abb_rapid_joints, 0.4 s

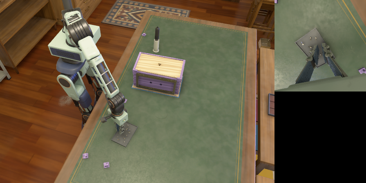R joints 53 62 14 90 -24 32 -88, 419 -365 802, 0 0 -100, -89 46 0, 13. Torso joints 448. Base. Camera 738 -1001 2000, -20 60 -77, 95 31 -1
MoveAbsJ [53.3,61.6,14.1,89.8,-24.2,31.7,-88.0], vmax, fine, tool0;
g_MoveTo 13.3;
Set_torso [447.7];
Set_base [0.0,0.0,0.0];

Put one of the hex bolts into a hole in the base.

MoveAbsJ [51.4,60.4,14.2,90.4,-23.5,32.2,-85.9], vmax, fine, tool0;
Set_base [-0.1,0.2,0.0];
